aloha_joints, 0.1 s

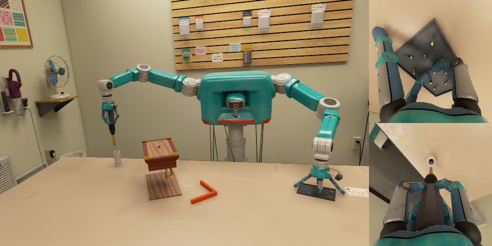R joints 68 115 -85 78 -67 80 -120, 281 -718 268, 0 0 -100, 10 -100 0, 25, tips 0 -20 122, 20 0 122, 0 19 123, -18 0 122. L joints 57 47 -68 63 -102 72 14, 541 354 5, 0 0 -100, 98 -21 0, 9, tips 0 11 111, 92 0 112, 0 -11 111, -96 0 108. Torso joints 452. Base. Camera 1654 -11 643, -95 -19 -27, -17 98 -7
[0.999, 0.826, -1.185, 1.102, -1.777, 1.256, 0.244, 0.07, 0.000, 0.011, 0.111, 0.092, 0.000, 0.112, 0.000, -0.011, 0.111, -0.096, 0.000, 0.108, 1.189, 2.013, -1.483, 1.361, -1.162, 1.400, -2.095, 0.20, 0.000, -0.020, 0.122, 0.020, 0.000, 0.122, 0.000, 0.019, 0.123, -0.018, 0.000, 0.122, 0.452, 0.000, 0.000, 0.000]

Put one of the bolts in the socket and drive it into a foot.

[0.996, 0.818, -1.186, 1.091, -1.778, 1.249, 0.239, 0.06, 0.000, 0.011, 0.111, 0.095, 0.000, 0.109, 0.000, -0.011, 0.112, -0.096, 0.000, 0.109, 1.191, 2.015, -1.480, 1.363, -1.163, 1.403, -2.093, 0.08, 0.000, 0.005, 0.108, -0.013, -0.001, 0.100, 0.001, -0.017, 0.097, 0.014, -0.001, 0.100, 0.452, 0.000, 0.000, 0.000]
